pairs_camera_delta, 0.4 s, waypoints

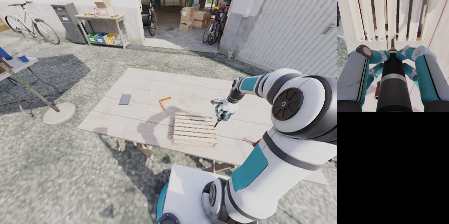R 354 26 744, -3 63 78, 87 -38 33, 29, tips 0 -22 145, 22 -7 145, 13 18 145, -13 17 144, -21 -7 145. Base. Head 13 51. Camera 1578, 0 -63 -78

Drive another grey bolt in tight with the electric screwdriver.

position x=-1 y=+2 z=-3 rotation rx=+0.3 ry=+0.2 rz=-0.2 grip=-15 thumb thumb_x=+2 thumb_y=+25 thumb_z=-16 index index_x=-38 index_y=+17 index_z=-33 middle middle_x=-24 middle_y=-33 middle_z=-35 ring ring_x=+24 ring_y=-29 ring_z=-30 little little_x=+33 little_y=+11 little_z=-25
